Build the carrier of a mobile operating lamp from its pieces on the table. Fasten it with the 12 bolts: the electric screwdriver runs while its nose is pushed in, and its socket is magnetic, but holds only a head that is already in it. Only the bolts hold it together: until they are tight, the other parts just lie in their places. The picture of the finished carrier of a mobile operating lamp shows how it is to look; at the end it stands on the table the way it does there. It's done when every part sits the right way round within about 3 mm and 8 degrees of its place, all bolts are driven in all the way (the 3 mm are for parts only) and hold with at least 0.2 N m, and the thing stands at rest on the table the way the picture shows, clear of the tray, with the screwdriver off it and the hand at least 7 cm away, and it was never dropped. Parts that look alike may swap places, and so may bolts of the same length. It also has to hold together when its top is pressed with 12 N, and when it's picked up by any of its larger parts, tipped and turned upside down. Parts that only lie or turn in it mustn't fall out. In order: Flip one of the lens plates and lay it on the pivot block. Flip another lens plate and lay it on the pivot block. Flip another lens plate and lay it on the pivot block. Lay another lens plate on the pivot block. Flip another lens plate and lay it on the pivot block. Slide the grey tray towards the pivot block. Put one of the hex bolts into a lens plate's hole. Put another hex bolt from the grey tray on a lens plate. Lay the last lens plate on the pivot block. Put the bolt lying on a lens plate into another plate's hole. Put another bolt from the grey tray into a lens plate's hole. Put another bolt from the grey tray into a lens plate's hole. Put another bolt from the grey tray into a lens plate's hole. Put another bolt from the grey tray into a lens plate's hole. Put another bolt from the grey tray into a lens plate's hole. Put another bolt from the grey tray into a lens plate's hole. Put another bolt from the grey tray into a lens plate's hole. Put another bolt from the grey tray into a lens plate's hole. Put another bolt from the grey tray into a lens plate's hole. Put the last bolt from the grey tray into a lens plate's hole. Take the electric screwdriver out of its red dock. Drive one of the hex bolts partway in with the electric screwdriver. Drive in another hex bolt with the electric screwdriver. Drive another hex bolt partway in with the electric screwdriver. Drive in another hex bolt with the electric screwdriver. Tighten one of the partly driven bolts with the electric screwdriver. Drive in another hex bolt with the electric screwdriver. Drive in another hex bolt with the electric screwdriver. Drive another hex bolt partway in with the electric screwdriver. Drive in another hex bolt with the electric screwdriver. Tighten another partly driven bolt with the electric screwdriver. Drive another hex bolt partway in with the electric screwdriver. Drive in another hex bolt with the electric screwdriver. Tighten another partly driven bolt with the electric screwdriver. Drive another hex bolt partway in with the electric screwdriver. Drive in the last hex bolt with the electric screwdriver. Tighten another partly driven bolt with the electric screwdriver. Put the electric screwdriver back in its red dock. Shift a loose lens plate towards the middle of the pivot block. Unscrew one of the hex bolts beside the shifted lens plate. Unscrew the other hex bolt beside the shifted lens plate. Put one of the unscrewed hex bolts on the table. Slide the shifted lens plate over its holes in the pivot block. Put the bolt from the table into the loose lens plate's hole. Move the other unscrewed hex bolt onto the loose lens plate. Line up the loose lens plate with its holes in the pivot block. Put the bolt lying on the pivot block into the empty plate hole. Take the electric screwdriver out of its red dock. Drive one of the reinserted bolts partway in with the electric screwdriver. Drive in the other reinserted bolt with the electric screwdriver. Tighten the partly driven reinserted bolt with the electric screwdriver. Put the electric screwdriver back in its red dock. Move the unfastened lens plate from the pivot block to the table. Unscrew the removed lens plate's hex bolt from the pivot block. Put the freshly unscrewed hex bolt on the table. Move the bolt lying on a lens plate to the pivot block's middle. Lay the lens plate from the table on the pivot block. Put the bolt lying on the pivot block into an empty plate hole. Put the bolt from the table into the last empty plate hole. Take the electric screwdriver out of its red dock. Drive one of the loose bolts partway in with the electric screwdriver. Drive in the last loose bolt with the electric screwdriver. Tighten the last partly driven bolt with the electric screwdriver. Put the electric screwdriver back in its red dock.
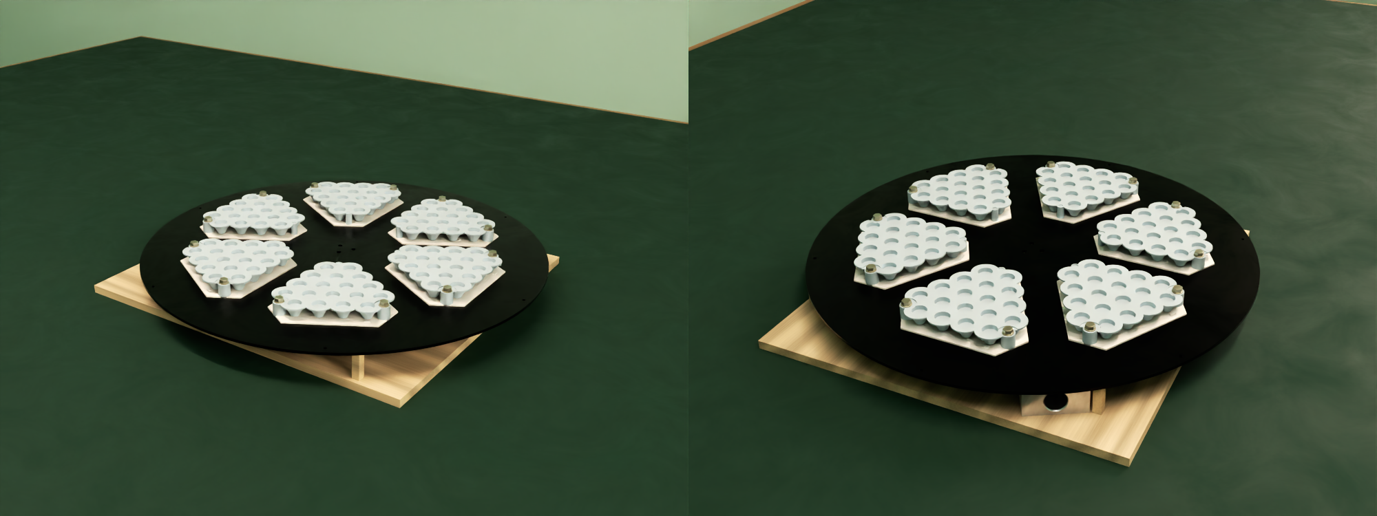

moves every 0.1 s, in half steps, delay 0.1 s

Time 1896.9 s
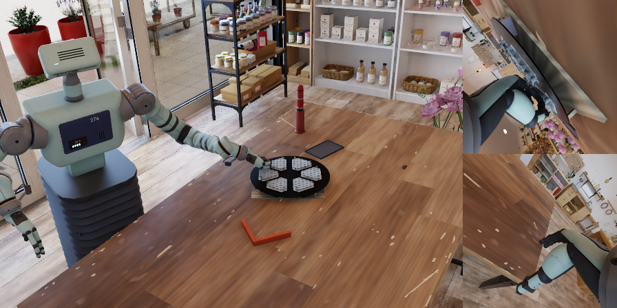C529 R339717522502600499570498429081t513489603i518587605m503589605e251683555 L523743664571536561442481579000t515466590i516456591m506463556e433729715

hold
hold
hold
hold
hold
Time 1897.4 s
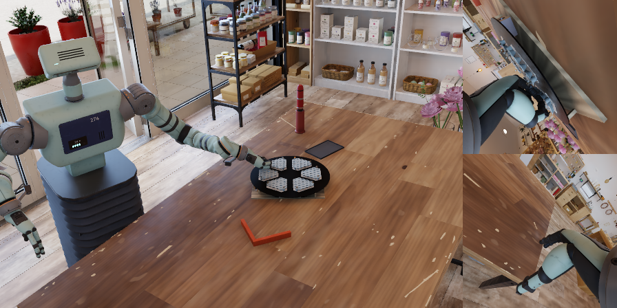C529 R339717522502600499570498429081t513489603i518587605m503589605e251683555 L523743664571536561442481579000t515466590i516456591m506463556e433729715

hold
hold
Li500501500
L499498501t500499500
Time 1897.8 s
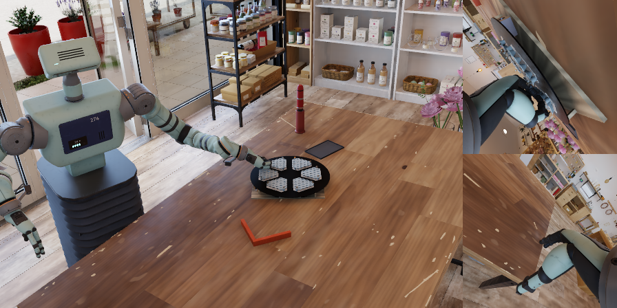C529 R339717522502600499570498429081t513489603i518587605m503589605e251683555 L523743664571536561442481579000t515466590i516456591m506463556e433729715

L499500501t500501500i500499500
Lt500502500i500498500
hold
L499498501
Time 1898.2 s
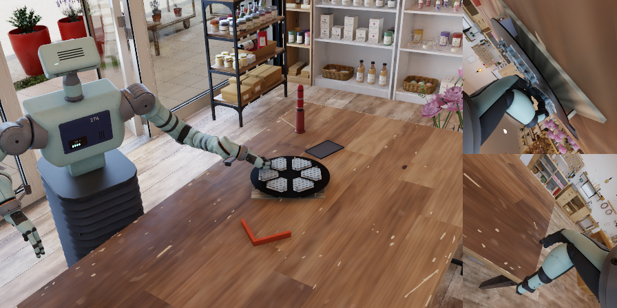C529 R339717522502600499570498429081t513489603i518587605m503589605e251683555 L523743664571536561442481579000t515467590i516455591m506463556e433729714

hold
L499498501i500498500
L496500501
hold
